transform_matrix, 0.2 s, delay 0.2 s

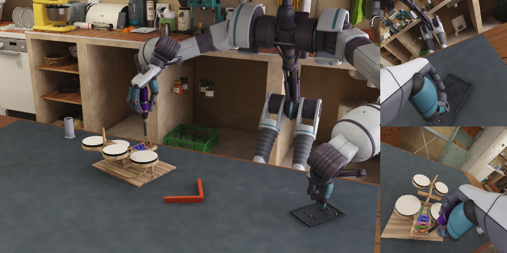R 618 -408 978, 1 1 -100, 83 -55 1, 25, tips 22 35 153, 34 81 155, 10 81 154. L 731 305 789, -4 2 -100, 91 41 -3, 0, tips 24 -45 133, 27 -72 136, 9 -54 93. Base. Camera 2017 472 1547, -84 -41 -37, -44 90 0
right matrix: 0.550 0.835 0.014 0.618 0.835 -0.551 0.009 -0.408 0.015 0.007 -1.000 0.978; gripper: 0.025; thumb: 0.022 0.035 0.153; index: 0.034 0.081 0.155; middle: 0.010 0.081 0.154
left matrix: -0.408 0.912 -0.040 0.731 0.912 0.409 0.023 0.305 0.037 -0.027 -0.999 0.789; gripper: 0.000; thumb: 0.024 -0.045 0.133; index: 0.027 -0.072 0.136; middle: 0.009 -0.054 0.093
base: 0.000 0.000 0.000

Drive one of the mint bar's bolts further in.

right matrix: 0.671 0.741 0.008 0.618 0.741 -0.671 -0.001 -0.407 0.005 0.007 -1.000 0.979; gripper: 0.010; thumb: 0.023 0.056 0.147; index: 0.031 0.070 0.151; middle: 0.009 0.069 0.150
left matrix: -0.408 0.912 -0.040 0.731 0.912 0.409 0.022 0.305 0.036 -0.028 -0.999 0.789; index: 0.027 -0.072 0.135; middle: 0.009 -0.055 0.092
